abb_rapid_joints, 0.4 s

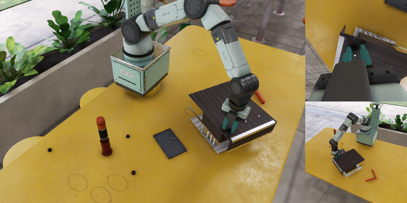R joints 1 54 -19 80 20 50 63, 559 -159 156, -1 0 -100, -100 -1 1, 25. Camera 673 -879 911, -42 60 -68, 82 57 0
MoveAbsJ [1.5,54.2,-19.2,80.3,20.5,49.6,62.7], vmax, fine, tool0;
g_MoveTo 25.1;

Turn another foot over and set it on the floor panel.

MoveAbsJ [13.1,50.7,-14.2,83.9,24.6,53.1,51.7], vmax, fine, tool0;
g_MoveTo 32.1;
